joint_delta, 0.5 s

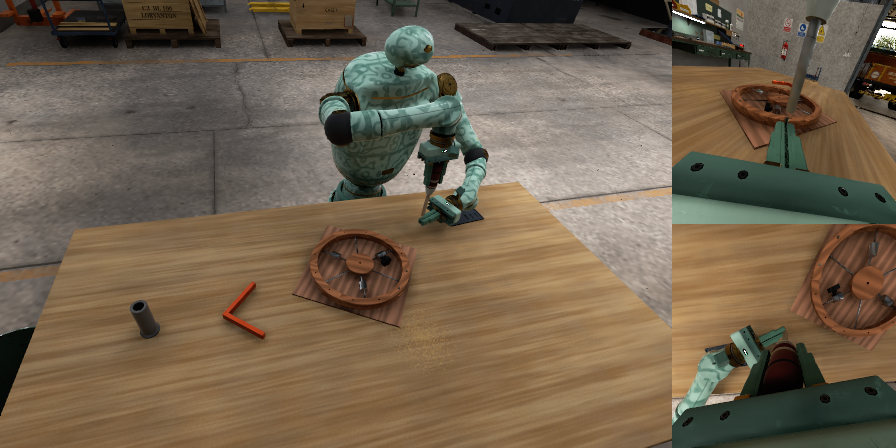R joints 122 32 -88 104 -119 118 42, 504 -123 1012, 11 -1 -99, -16 -99 0, 35. L joints 55 20 -64 89 -68 35 -86, 503 -112 842, 7 -99 -9, -100 -7 0, 2. Torso joints 213. Base. Camera 1128 -873 1631, -62 41 -66, 50 86 6

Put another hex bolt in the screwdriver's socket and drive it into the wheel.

R490500498504495491507490 L500500500500500500500498
